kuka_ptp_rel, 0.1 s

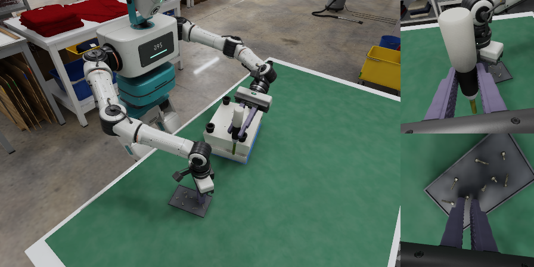R joints 80 31 -91 53 -93 79 144, 604 -286 15, 0 1 -100, -85 53 0, 10. L joints 83 11 -76 49 -52 57 -62, 625 -115 251, 7 -88 -47, -100 -8 0, 29. Torso joints 314. Base. Camera 916 -694 840, -45 58 -68, 79 61 0

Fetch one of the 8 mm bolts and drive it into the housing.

R: GRIP(0.2)
L: GRIP(0.0)
